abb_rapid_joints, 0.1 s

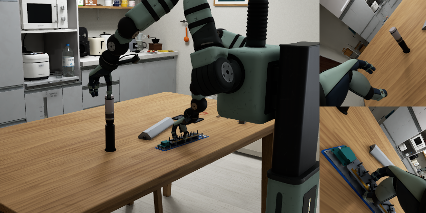R joints 109 14 28 114 37 40 4, 479 -171 779, 1 -7 -100, 100 -7 1, 32, tips 13 17 104, 20 62 105, 6 62 105, -8 36 47. L joints 161 -9 -32 125 -31 -4 -9, 469 292 1049, 0 0 -100, -100 -1 0, 55, tips 13 -6 104, 20 -73 105, 6 -73 105, -9 -34 55. Torso joints 714. Base. Camera -567 1207 1326, 63 -74 -23, -76 -65 1
T_ROB_R: MoveAbsJ [109.1,13.6,28.2,113.8,37.3,39.5,3.6], vmax, fine, tool0;
T_ROB_R: g_MoveTo 32.3;
T_ROB_R: Set_thumb [12.8,17.1,104.2];
T_ROB_R: Set_index [20.1,61.9,105.0];
T_ROB_R: Set_middle [5.5,61.9,104.8];
T_ROB_R: Set_ring [-8.3,36.0,46.8];
T_ROB_L: MoveAbsJ [160.7,-9.1,-32.2,124.8,-31.0,-4.2,-9.3], vmax, fine, tool0;
T_ROB_L: g_MoveTo 55.3;
T_ROB_L: Set_thumb [13.0,-5.5,104.5];
T_ROB_L: Set_index [20.1,-73.4,105.2];
T_ROB_L: Set_middle [5.6,-73.3,105.0];
T_ROB_L: Set_ring [-8.6,-33.8,55.5];
Set_torso [714.4];
Set_base [0.0,0.0,0.0];

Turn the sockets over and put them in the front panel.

T_ROB_R: MoveAbsJ [108.9,13.1,28.4,113.3,37.8,38.9,3.8], vmax, fine, tool0;
T_ROB_R: g_MoveTo 17.7;
T_ROB_R: Set_thumb [13.7,30.1,102.0];
T_ROB_R: Set_index [18.8,55.5,104.0];
T_ROB_R: Set_middle [5.3,54.9,102.8];
T_ROB_R: Set_ring [-8.2,35.2,47.4];
T_ROB_L: g_MoveTo 55.1;
T_ROB_L: Set_thumb [13.0,-5.4,104.5];
T_ROB_L: Set_index [20.1,-73.6,105.2];
T_ROB_L: Set_middle [5.6,-73.5,105.0];
T_ROB_L: Set_ring [-8.6,-34.0,55.1];
Set_base [0.0,-0.2,0.0];
